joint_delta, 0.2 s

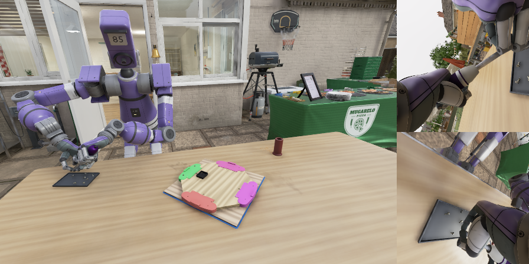R joints 85 77 -75 121 87 -40 -113, 464 -221 45, 76 13 -63, -52 71 -48, 0, tips 18 38 106, 19 51 107, 6 44 66, -10 42 59. L joints 56 1 -52 105 -24 -57 1, 558 -117 100, 74 11 -66, -50 74 -44, 0, tips 35 -63 102, 20 -36 70, 5 -35 70, -9 -32 63. Torso joints 354. Base. Camera 1214 188 464, -92 17 -36, 19 98 -3

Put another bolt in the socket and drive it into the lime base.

R511474521415697410323500t499502499i501498498m500500500r500499501 L490541496495487638528500t499498499i502492487m499490488r499488491 B500500500
